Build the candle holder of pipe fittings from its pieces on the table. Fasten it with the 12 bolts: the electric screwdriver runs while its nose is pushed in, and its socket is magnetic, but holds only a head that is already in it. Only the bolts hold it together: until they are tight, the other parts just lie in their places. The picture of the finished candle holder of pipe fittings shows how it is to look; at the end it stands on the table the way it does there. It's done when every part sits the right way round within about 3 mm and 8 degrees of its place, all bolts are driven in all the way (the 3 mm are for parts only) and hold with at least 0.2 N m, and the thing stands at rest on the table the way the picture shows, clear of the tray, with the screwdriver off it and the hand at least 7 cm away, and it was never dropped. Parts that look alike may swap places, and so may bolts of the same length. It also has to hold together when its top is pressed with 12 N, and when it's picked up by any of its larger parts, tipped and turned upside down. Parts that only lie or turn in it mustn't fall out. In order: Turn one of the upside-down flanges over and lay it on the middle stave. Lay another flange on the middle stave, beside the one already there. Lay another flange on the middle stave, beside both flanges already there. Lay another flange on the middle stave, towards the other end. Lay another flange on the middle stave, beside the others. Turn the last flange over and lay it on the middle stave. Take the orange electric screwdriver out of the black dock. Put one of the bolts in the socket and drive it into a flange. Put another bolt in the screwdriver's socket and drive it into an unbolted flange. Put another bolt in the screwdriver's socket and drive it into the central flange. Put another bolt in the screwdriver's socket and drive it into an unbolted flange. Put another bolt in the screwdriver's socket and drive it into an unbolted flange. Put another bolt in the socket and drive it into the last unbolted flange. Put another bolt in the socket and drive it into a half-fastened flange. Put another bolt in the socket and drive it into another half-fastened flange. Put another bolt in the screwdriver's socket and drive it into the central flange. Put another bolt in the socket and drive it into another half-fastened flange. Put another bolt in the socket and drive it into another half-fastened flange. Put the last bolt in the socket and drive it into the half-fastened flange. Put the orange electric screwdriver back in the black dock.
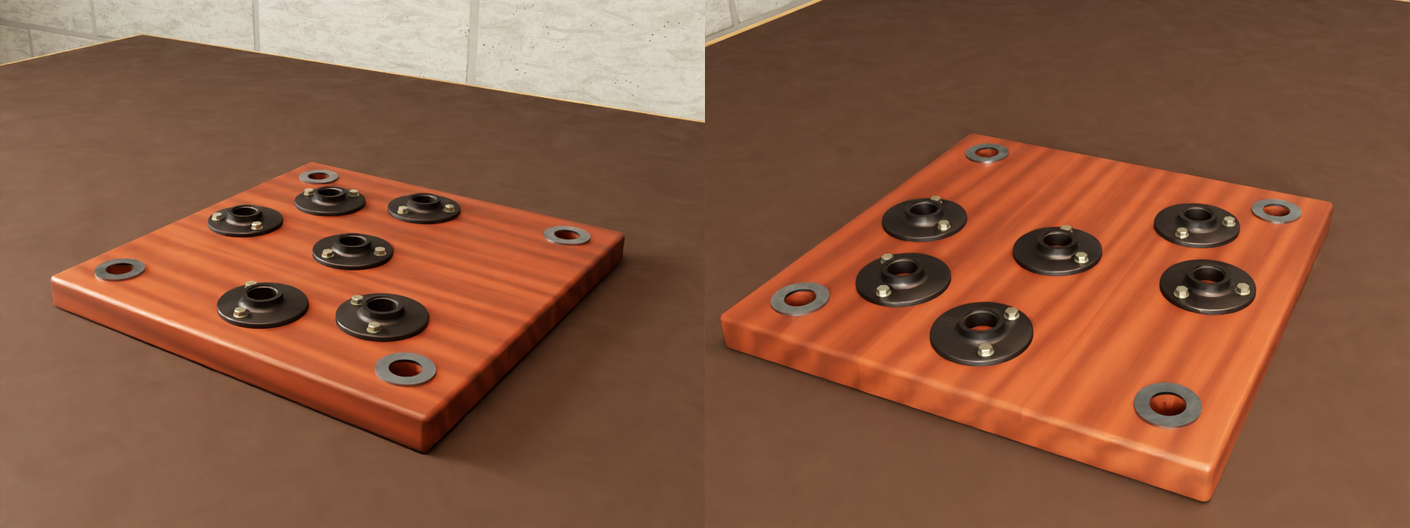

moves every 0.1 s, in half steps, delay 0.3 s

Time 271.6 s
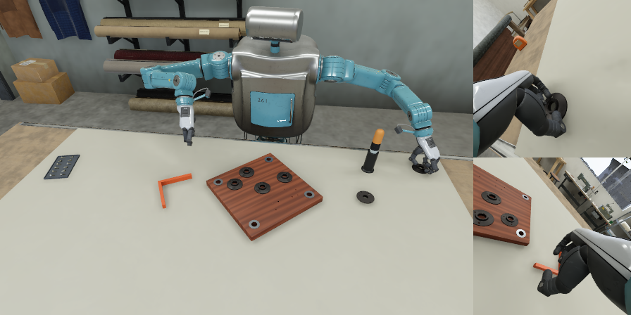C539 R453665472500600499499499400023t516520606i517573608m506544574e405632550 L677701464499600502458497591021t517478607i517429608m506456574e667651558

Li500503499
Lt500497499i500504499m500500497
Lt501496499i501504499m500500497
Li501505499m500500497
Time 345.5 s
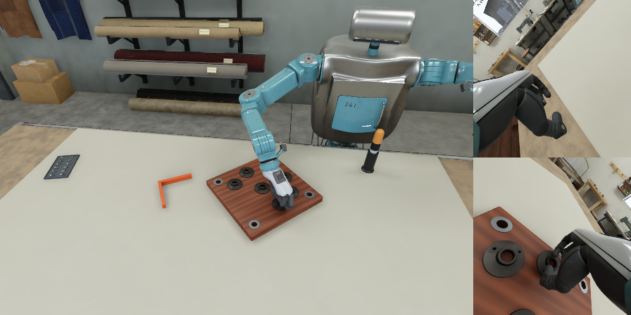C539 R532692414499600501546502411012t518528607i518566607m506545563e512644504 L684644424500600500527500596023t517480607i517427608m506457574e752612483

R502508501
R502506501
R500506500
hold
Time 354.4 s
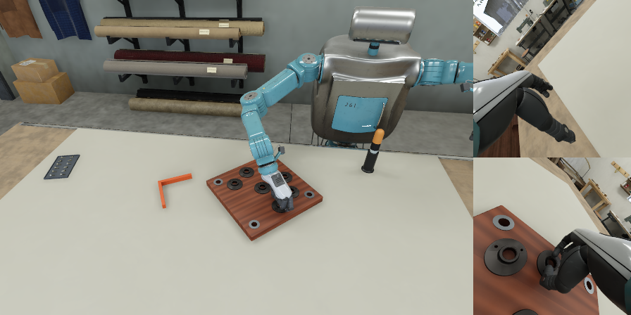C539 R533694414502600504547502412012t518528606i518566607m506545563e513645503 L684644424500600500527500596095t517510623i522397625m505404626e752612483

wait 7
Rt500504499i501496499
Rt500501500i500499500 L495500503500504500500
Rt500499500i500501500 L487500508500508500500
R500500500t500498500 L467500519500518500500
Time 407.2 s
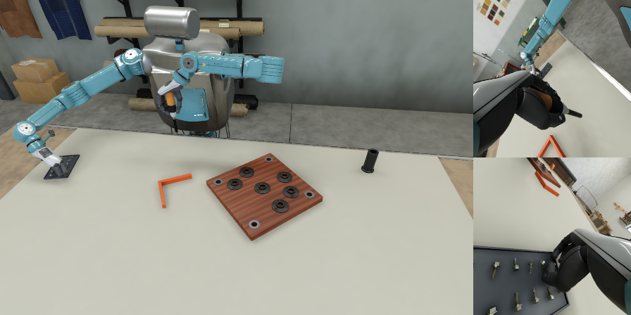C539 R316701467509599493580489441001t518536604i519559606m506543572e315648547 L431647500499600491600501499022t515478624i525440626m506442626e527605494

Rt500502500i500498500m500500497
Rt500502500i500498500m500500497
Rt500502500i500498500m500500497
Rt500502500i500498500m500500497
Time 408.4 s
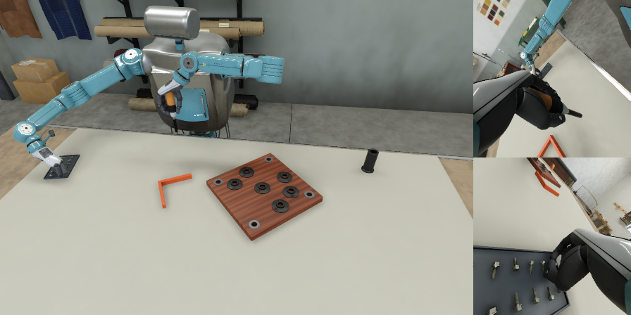C539 R316701467509599493580488441000t518540605i519555606m507545563e315648547 L431647500499600491600501499022t515478624i525440626m506442626e527605494

R498480499t500501500i500498500m500500501
R498476499 Lm500504498
R500476500
R500482500t500503499i500498499m500499501
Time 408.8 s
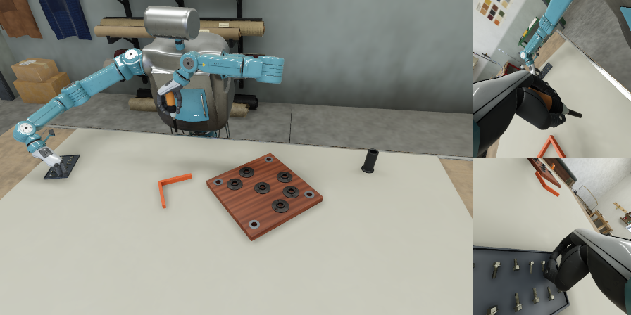C539 R316701467509599493580489441000t518540605i519555606m507545562e315648547 L431647500499600491600501499022t515478624i525440626m506442626e527605494

hold
hold
hold
hold
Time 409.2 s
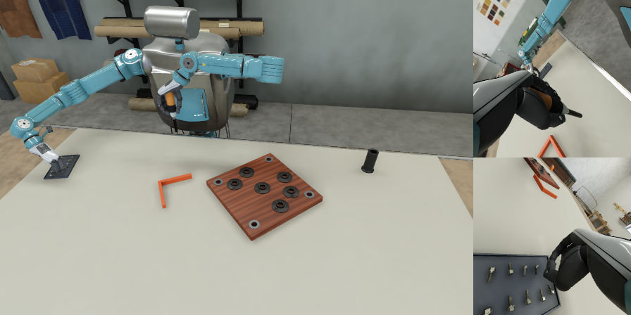C539 R316696467509599493580489441000t518540605i519554607m507545563e314646548 L431647500499600491600501499022t515478624i525440626m506442626e527605494

Ri500497499
hold
hold
hold
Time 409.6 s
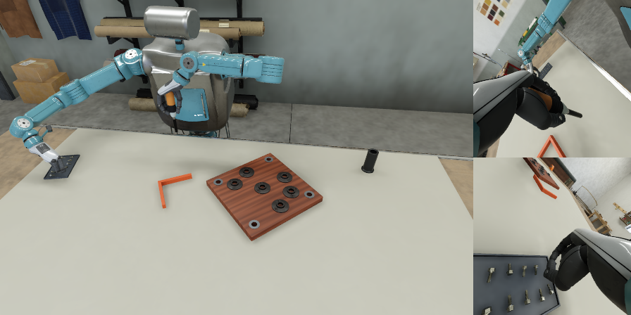C539 R316696467509599493580489441000t518540605i519554607m507544564e314646547 L431647500499600491600501499022t515478624i525440626m506442626e527605494

hold
hold
Ri501497498
R500498500
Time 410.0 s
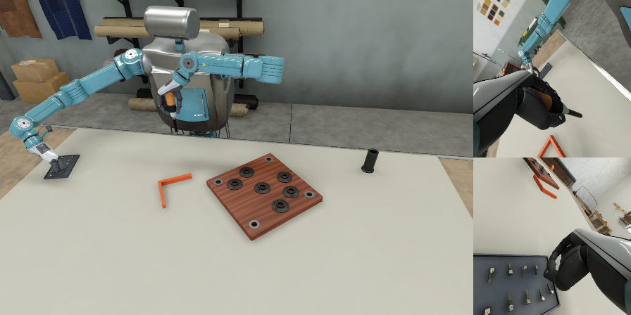C539 R316696467509599493580489441000t518540606i519554607m507544564e314646547 L431647500499600491600501499022t515478624i525440626m506442626e527605494

R502496501
R508488500496496501500
R520474502488488498500
R535460501482480497500
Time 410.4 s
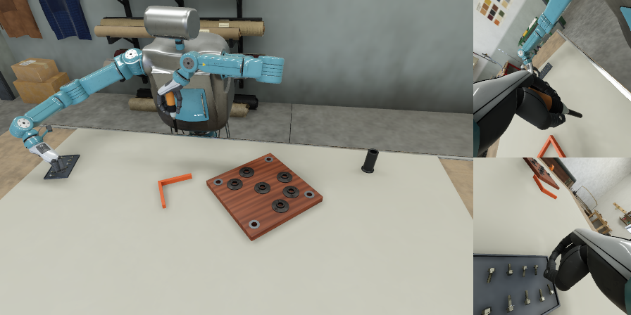C539 R316696467509599493580489441000t518540606i519554607m507544564e314646547 L431647500499600491600501499022t515478624i525440626m506442626e527605494

R552450502474472496500
R569446501466466496500
R580452498463462493500
R589460496463458493500e501508503 L499498497
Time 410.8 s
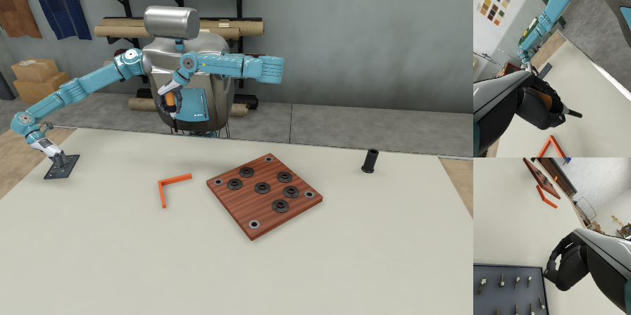C539 R322689467511598484586482451000t518540606i519554607m507544564e312646550 L431647500499600491600501499022t515478624i525440626m506442626e527605494

R594468496462458494500 L498496493500496500500
R595472496462458494500 L495488484502490501500t502488498
R597478499463458493500 L488478465504482501500
R595480496463458493500 L481468446506474502500
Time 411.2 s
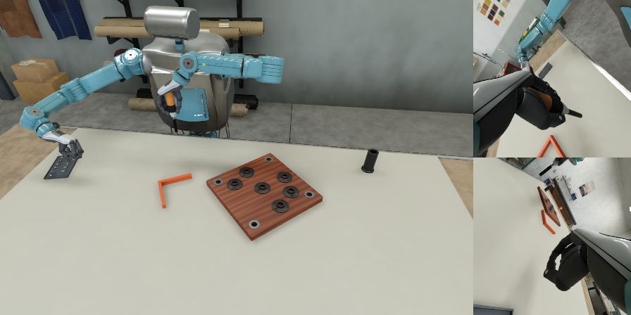C539 R340679465522590462594471484000t518540606i519554607m507544564e311647553 L431647500499600491600501499022t515478624i525440626m506442626e527605494

R596478494462458494500e524520470 L474458429508464502500
R596476494462460494500 L469450417509458505500
R596476494462460494500 L471450411508456507500e463472497
R597480492462458494500 L472448409508454507500
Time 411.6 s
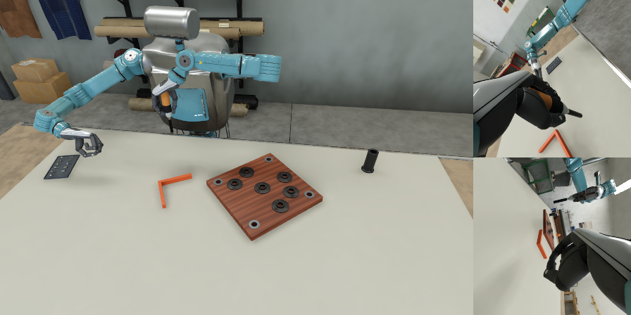C539 R361674463539576448592468523000t518540606i519554607m507544564e315652550 L428642491500600495599501515022t516478624i525440626m506442626e524604493

R596478494462458494500t501503499 L473448412506454506500t501488498
R596480494463460493500 L474456416506458506500
R592476493464460493500 L475464425504462508500
R584476493466464496500e550498447 L479478441504468508500e464484501
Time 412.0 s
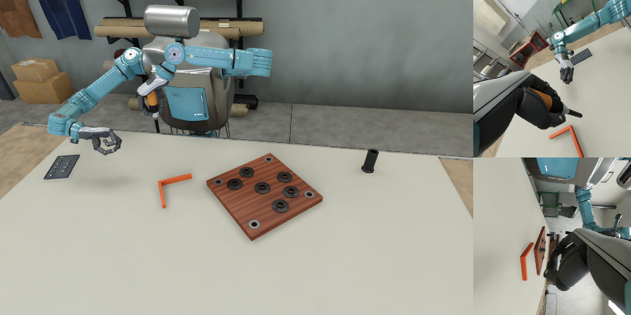C539 R383668461558558443578477558000t518540606i519554607m507544564e322655541 L421631473496600502588503547022t516478624i525440626m506442626e516598493

R569478492471470497500 L484500464503478505500
R550484495480478498500 L489516482499488502500
R530488499488488498500 L493524496
R513496500 L496524501
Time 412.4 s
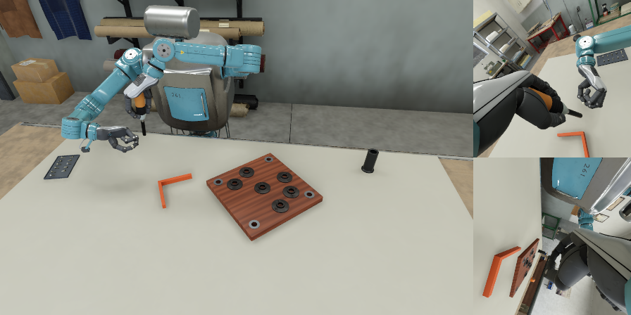C539 R403663460575542449558493581000t518540606i519554607m507544564e334657529 L416625458491599505573504568022t515478625i525440626m506442626e507595492

R503498499498500499500 L497516501
L497508501
hold
hold
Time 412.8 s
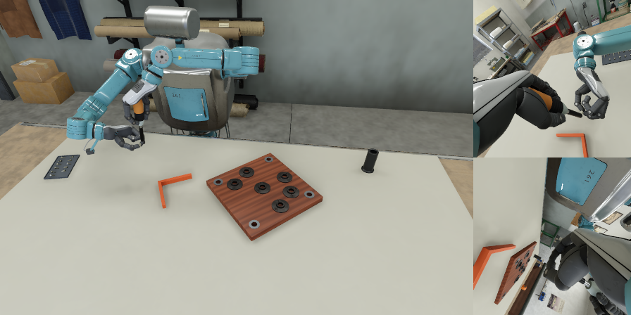C539 R408661459580537452552499586000t518540606i519554607m507544564e339656525 L414630457490599504571504570022t515478625i525440626m506442626e505596491

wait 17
Lm500503499
hold
hold
hold
hold
hold
Lt500488497
hold
hold
hold
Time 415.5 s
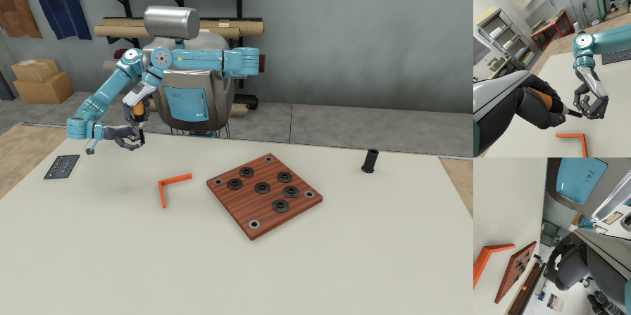C539 R408660459580537452552499586000t518540606i519554607m507544564e339656525 L414631457490599504571504570022t515478625i525440626m506442626e505596491

hold
hold
Rt501502499 Lt502488497
hold
Lt502488498
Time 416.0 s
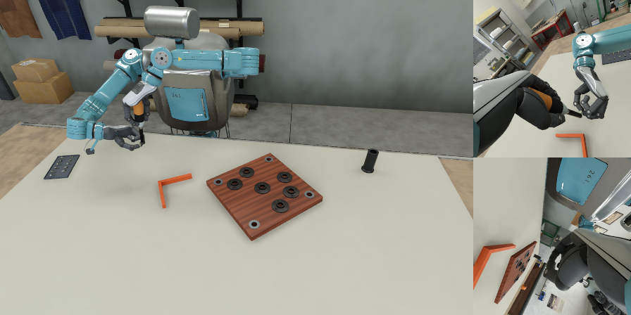C539 R408660459580537452552499586000t518540606i519554607m507544564e339656525 L414631457490599504571504570022t515478624i525440626m506442626e505596491

hold
hold
hold
hold
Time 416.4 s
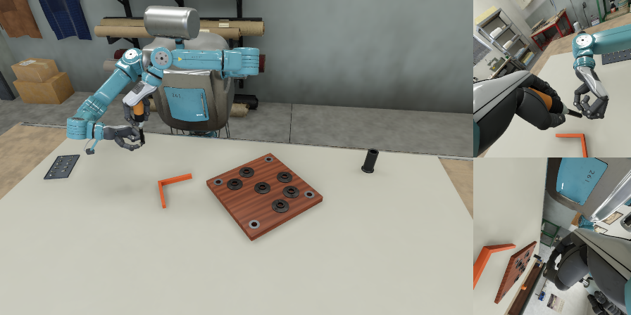C539 R408660459580537452552499586000t519540606i519554607m507544564e339656525 L414631457490599504571504570022t515478624i525440626m506442626e505596491

hold
hold
hold
hold
hold
hold
hold
hold
Lm500504498
hold
hold
hold
hold
hold
Rt500502499
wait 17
L496500499500498500500
L492500498502494501500
L489502496503492499500
L489502496501492498500
L492502498
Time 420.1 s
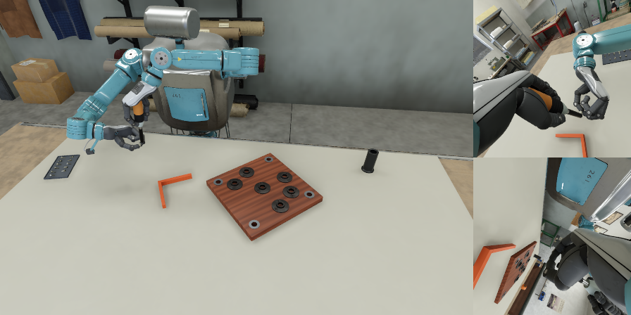C539 R408660459580537452552499586000t519540606i519554607m507544564e339656525 L413631457490599504570504571022t515478624i525440626m507442626e505596491

L496500499500498500500
L499498497499498502500
L500498500
L502498501500500500500
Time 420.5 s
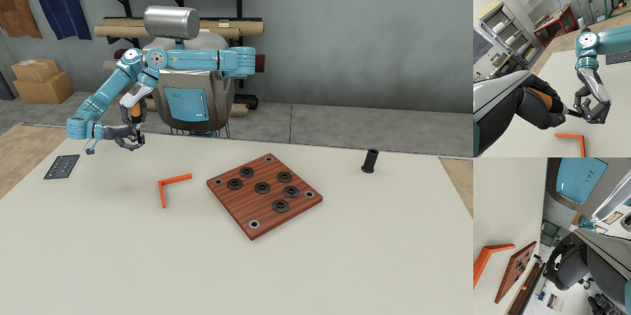C539 R408660459580537452552499586000t519540606i519554607m507544564e339656525 L411632456491599504567503574022t515478624i525440626m507442626e502596491

Rt499502499
hold
hold
hold
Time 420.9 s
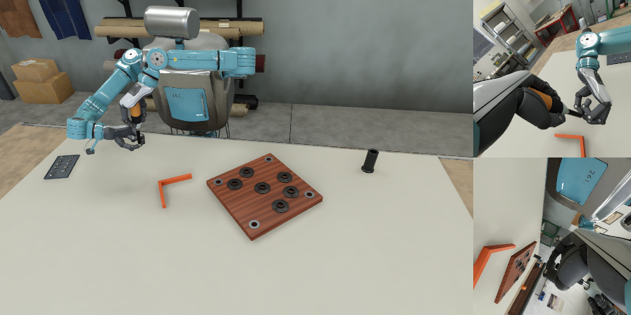C539 R408660459580537452552499586000t519540606i519554607m507544564e339656525 L411632456490599504567504574022t515478624i525440626m507442626e502596491

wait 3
L500500500
L498502499
hold
L500502500
L499502502
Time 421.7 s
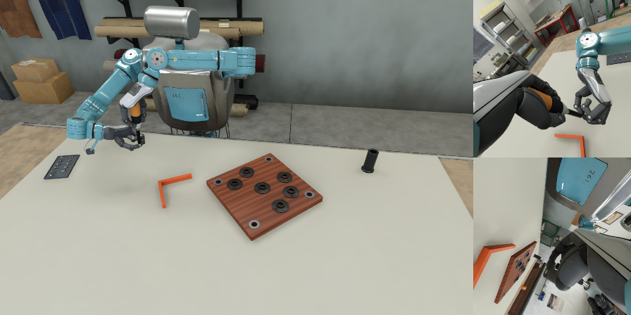C539 R408660459580537452552499586000t518540606i519554607m507544564e339656525 L411632456490599504567504574022t515478624i525440626m507442626e502596491

Rt500502499 L499502502
hold
hold
L500500500
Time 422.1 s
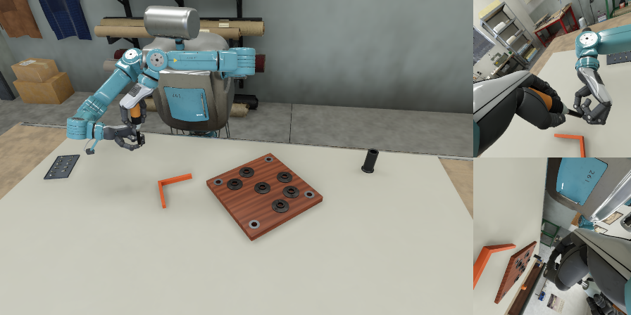C539 R408660459580537452552499586000t518540606i519554607m507544564e339656525 L411633456490599504567504574022t515478624i525440626m507442626e502596491

hold
hold
hold
Lt502488498
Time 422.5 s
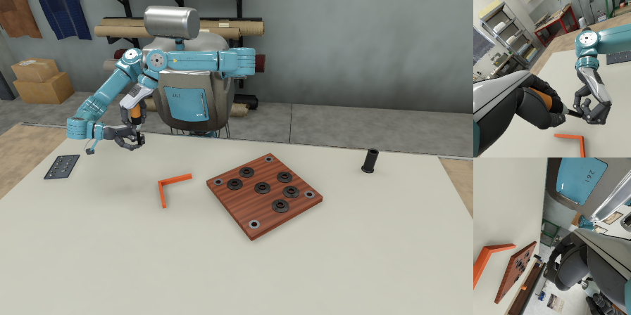C539 R408660459580537452552499586000t518540606i519554607m507544564e339656525 L411633456490599504567504574022t515478624i525440626m507442626e502596491

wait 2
Rt501503499 L499500502
hold
L500496500
L501488498
L503482499
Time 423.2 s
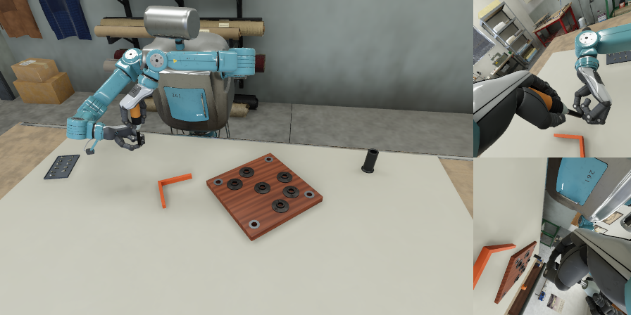C539 R408660459580537452552499586000t518540606i519554607m507544564e339656525 L411633456490599504567504574022t515478625i525440626m507442626e502596491

L508478500
Rt500502499 L515480500
Rt499502499i500498500 L516486501
L515492500
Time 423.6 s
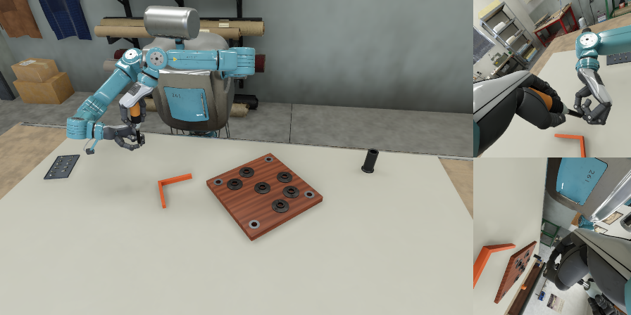C539 R408660459580537452552499586000t519541606i519554607m507544564e339656525 L411631456490599504567503574022t515478625i525440626m507442626e502596491

L498500499
hold
Rt500503499i500498499
hold
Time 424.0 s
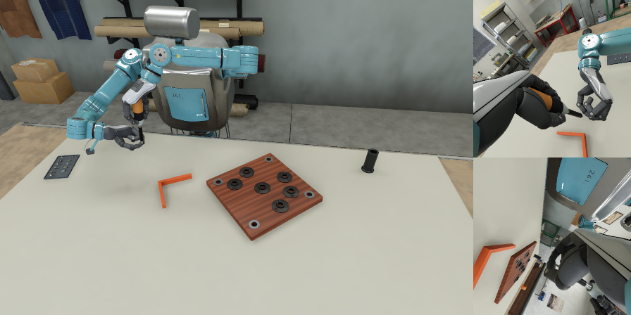C539 R408660459580537452552499586000t518542606i519552607m507544564e339656525 L414629456490599504567504574022t516478625i525440626m507442626e504595492

hold
hold
hold
hold
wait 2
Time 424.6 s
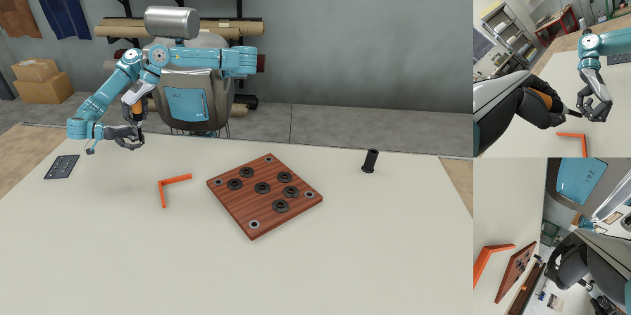C539 R408660459580537452552499586000t518542606i519552607m507544564e339656525 L413629456490599504567504574022t516478625i525440626m507442626e504595491

hold
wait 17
Lt501488498
hold
hold
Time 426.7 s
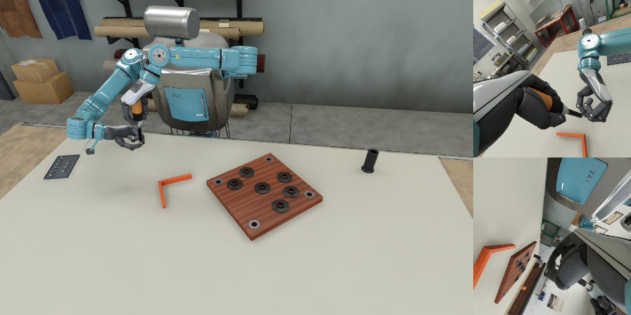C539 R408660459580537452552499586000t518542606i519552607m507544564e339656525 L413629456490599504567504574022t516478625i525440626m507442626e504595491

hold
Lt501488497
hold
hold
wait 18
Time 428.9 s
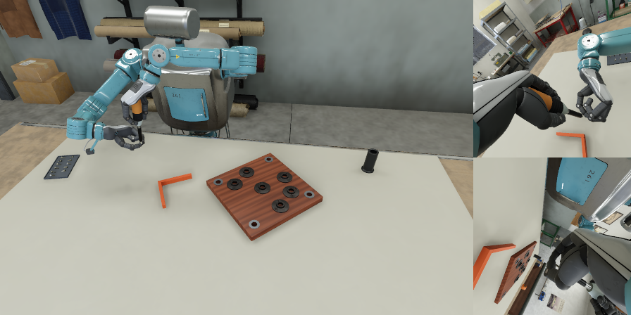C539 R408660459580537452552499586000t518542606i519552607m507544564e339656525 L413629456490599504567504574022t515478624i525440626m507442626e504595491

hold
hold
hold
hold
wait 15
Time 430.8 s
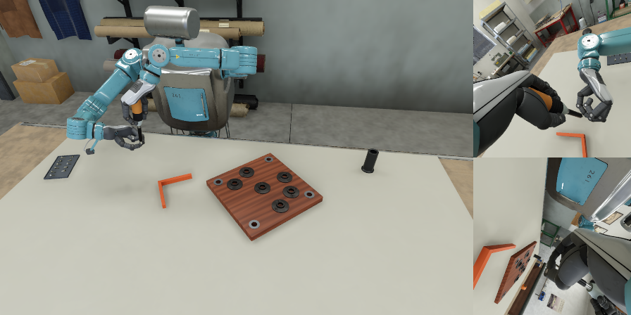C539 R408660459580537452552499586000t518542606i519552607m507544564e339656525 L413629456490599504567504574022t515478624i525440626m507442626e504595491

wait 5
Li498506498
hold
hold
Lt500488498i499507498
hold
hold
hold
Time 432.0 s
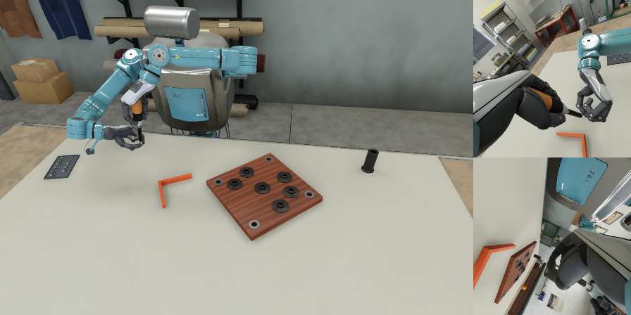C539 R408660459580537452552499586000t518542606i519552607m507544564e339656525 L413629456490599504567504574022t515478624i524440626m507442626e504595491

hold
hold
Lt501488498
hold
hold
